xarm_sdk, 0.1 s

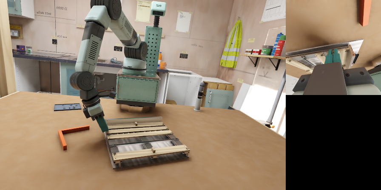R 408 -139 811, -12 39 -91, -96 -29 0, 6. Camera 1062 -43 1160, -96 8 -27, 5 99 11
arm.set_servo_cartesian([408.0, -139.4, 811.1, 179.7, 24.1, -73.2])
arm.set_gripper_position(55)

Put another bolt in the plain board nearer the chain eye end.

arm.set_servo_cartesian([408.0, -139.4, 809.6, 179.7, 24.1, -73.2])
arm.set_gripper_position(1)
